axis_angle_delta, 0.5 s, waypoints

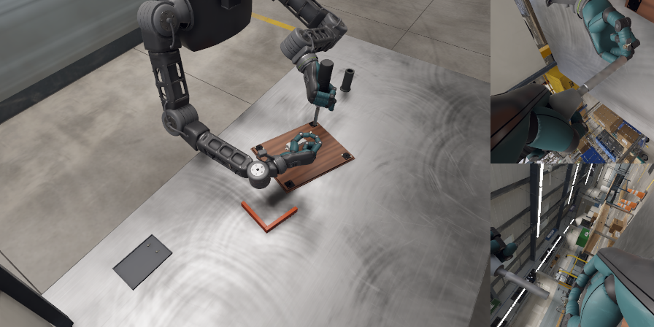R 544 -76 174, -30 92 24, 95 31 2, 0, tips 18 38 106, 20 51 108, 7 45 62, -10 43 56. L 603 -52 322, 92 32 -21, -24 91 32, 0, tips 37 -65 102, 19 -35 72, 5 -34 71, -9 -30 68. Base. Camera 936 -801 962, -45 47 -76, 72 69 0

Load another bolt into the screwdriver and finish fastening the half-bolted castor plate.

right position: -0.4 1.2 0.6; thumb: 0.0 0.5 -0.3; index: 0.0 -0.4 -0.2; middle: 0.0 0.0 0.0; ring: 0.0 0.0 0.0
left position: 0.0 0.0 0.0; rotation: -0.39 0.92 -0.06 0.5; thumb: -0.2 -0.5 -0.3; index: 0.3 -0.9 -1.6; middle: 0.0 -1.0 -1.8; ring: -0.1 -1.2 -1.9
base: 0.0 0.0 0.0
